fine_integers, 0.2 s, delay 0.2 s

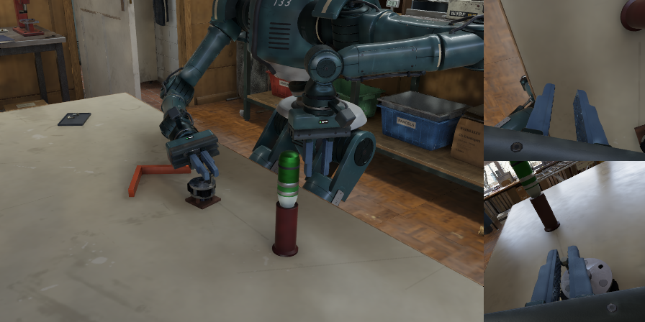R 435 211 71, 14 97 -20, 97 -17 -15, 11. L 298 390 108, -1 0 -100, 90 -44 -1, 24. Base. Camera 926 1011 499, -54 -75 -40, -81 58 0
43515,21146,7065,-15443,-11370,-10967,1060,29795,39036,10794,-26628,-16548,161,2380,0,0,0

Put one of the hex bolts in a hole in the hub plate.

43354,21195,6964,-15455,-11364,-10963,776,29791,39028,10791,-26571,-16494,68,2380,0,-1,0
